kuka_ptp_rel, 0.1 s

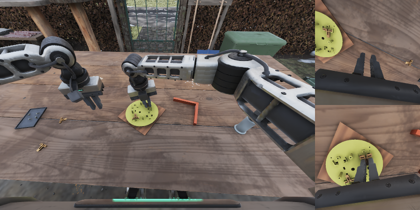R joints 84 -3 -95 70 -98 92 63, 448 47 41, 2 -16 -99, 18 -97 16, 8. L joints 87 62 -87 118 -92 91 -112, 385 245 106, 1 0 -100, -19 98 0, 15. Torso joints 324. Base. Head 0 50. Camera 117 0 433, 64 0 -77, 0 -100 0

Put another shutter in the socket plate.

R: PTP_REL {A1 -0.16, A2 -0.07, A3 -0.11, A4 -0.14, A5 -0.11, A6 -0.15, A7 -0.04}
R: GRIP(5.3)
